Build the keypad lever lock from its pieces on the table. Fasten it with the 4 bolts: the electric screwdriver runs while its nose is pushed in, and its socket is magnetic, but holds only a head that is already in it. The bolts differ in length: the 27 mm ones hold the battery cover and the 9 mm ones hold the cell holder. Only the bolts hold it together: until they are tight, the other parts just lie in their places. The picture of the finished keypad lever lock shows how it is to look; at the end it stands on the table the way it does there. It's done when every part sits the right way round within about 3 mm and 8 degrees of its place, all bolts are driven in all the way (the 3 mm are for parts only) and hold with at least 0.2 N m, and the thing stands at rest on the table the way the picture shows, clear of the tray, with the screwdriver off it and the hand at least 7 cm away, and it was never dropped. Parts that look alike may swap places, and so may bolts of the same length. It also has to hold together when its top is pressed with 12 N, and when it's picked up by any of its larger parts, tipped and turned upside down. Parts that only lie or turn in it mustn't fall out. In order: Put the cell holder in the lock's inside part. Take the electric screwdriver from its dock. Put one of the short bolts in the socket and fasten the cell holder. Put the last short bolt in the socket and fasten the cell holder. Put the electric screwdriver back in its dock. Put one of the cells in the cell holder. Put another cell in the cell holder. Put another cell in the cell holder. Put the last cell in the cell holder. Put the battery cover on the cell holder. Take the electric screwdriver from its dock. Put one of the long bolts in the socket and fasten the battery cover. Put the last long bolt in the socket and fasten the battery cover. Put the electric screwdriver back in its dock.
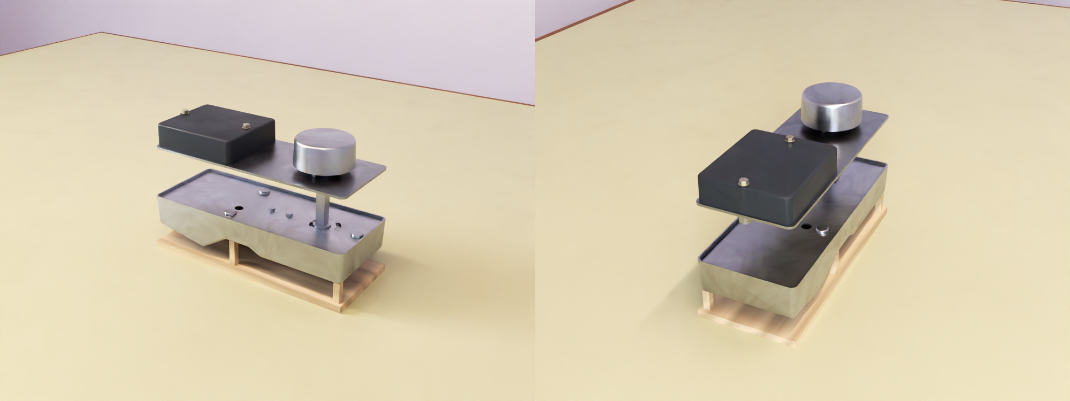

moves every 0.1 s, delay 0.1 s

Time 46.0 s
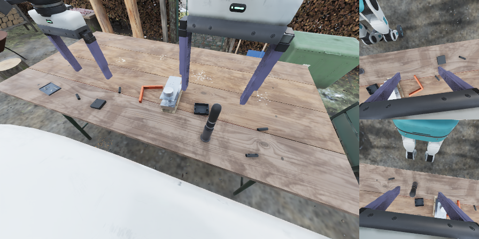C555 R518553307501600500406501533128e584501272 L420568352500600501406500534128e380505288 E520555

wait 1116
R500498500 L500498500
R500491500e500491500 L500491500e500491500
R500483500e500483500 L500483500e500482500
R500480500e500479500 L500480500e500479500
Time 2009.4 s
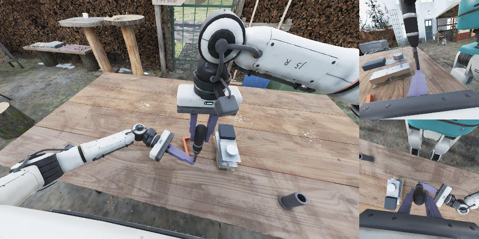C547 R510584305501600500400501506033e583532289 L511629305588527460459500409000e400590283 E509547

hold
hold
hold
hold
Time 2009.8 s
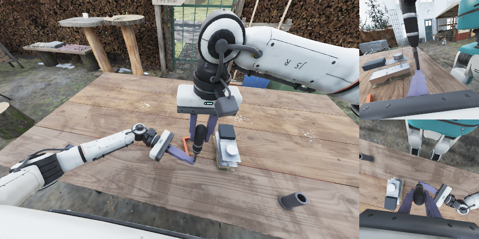C547 R510584305502600500400501506033e583532289 L511629305588527460459500409000e400590283 E509547

hold
hold
hold
hold
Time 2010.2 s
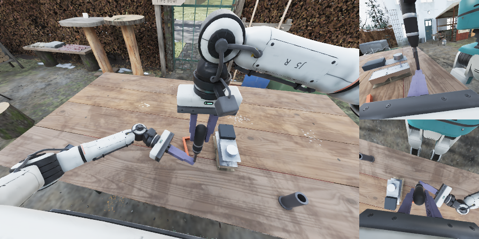C547 R510584305502600500400502506033e583532289 L511629305588527460459500409000e400590283 E509547

hold
hold
hold
hold
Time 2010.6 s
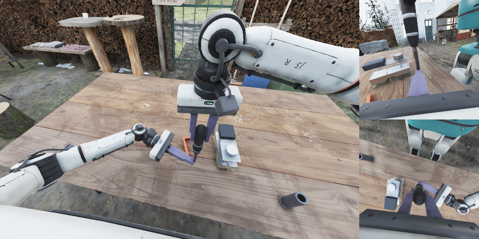C547 R510584305501600500400501506033e583532289 L511629305588527460459500409000e399590283 E509547

hold
hold
hold
hold
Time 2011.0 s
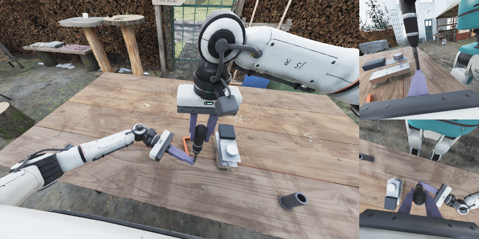C547 R510584305502600500400502506033e583532289 L511629305588527460459500409000e399590283 E509547

hold
hold
hold
hold
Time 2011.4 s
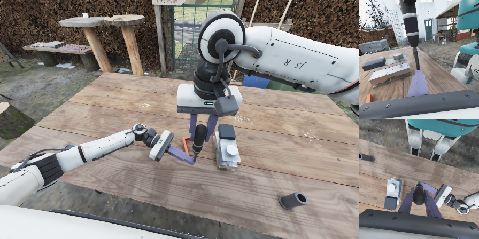C547 R510584305502600500400501506033e583532289 L511629305588527460459500409000e400590283 E509547

hold
hold
hold
hold
